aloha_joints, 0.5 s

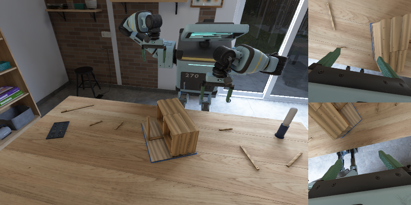R joints 24 124 45 122 -42 97 -128, 320 -291 1142, 1 0 -100, 0 -100 0, 110. L joints 136 17 -84 81 103 -103 67, 533 56 1045, 0 0 -100, 1 -100 0, 110. Torso joints 358. Base. Camera 1274 -88 1468, -82 -18 -54, -21 98 0
[2.370, 0.290, -1.457, 1.413, 1.796, -1.793, 1.175, 1.00, 0.417, 2.166, 0.792, 2.135, -0.729, 1.697, -2.237, 1.00, 0.358, 0.000, 0.000, 0.000]

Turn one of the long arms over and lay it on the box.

[2.294, 0.484, -1.507, 1.495, 1.726, -1.733, 1.143, 0.57, 0.419, 2.166, 0.793, 2.133, -0.728, 1.701, -2.237, 1.00, 0.356, 0.000, 0.000, 0.000]
